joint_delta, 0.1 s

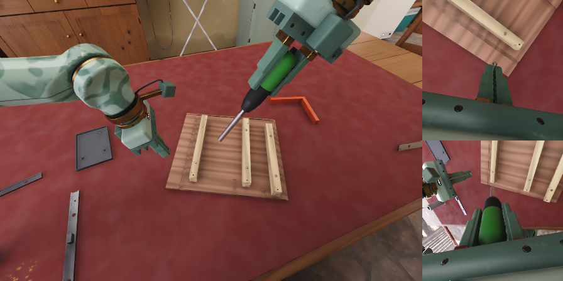R joints 107 47 -59 113 -103 112 30, 467 -133 1035, -1 48 -88, 8 -87 -48, 30. L joints 116 35 -102 111 -101 76 -30, 494 67 853, 0 -30 -95, -99 -13 4, 2. Torso joints 178. Base. Head -8 50. Camera 219 -10 1204, 64 -9 -77, -13 -99 0

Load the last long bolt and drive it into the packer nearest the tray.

R436444534482499409623490 L432594560530559402414498 B500500500 E501500
